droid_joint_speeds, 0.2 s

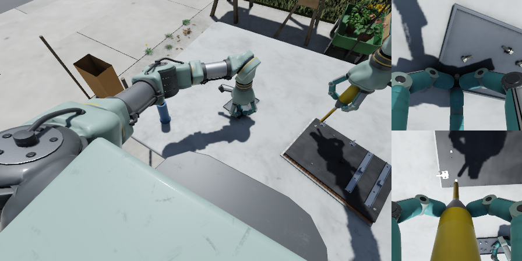R joints 100 17 -120 50 -93 92 51, 653 -199 927, -1 -2 -100, -64 77 -1, 28, tips 0 -23 132, 19 10 132, -19 11 132. L joints 63 19 -72 69 -140 97 49, 579 89 765, 1 -17 -98, 84 53 -9, 9, tips 0 12 132, 11 -6 133, -11 -6 133. Torso joints 348. Base. Head 30 59. Camera 87 34 1367, 45 26 -86, 50 -87 0

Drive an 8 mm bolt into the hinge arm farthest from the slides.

[0.00, 0.00, 0.00, 0.00, 0.00, 0.00, 0.00, 0.91, 0.000, -0.005, 0.005, 0.000, 0.000, 0.000, 0.000, 0.000, 0.000, 0.00, 0.00, 0.00, 0.00, 0.00, 0.00, 0.00, 1.00, 0.000, -0.027, -0.001, -0.024, 0.017, -0.001, 0.021, 0.011, -0.001, 0.000, 0.000, 0.000, 0.00, 0.00, 0.00]
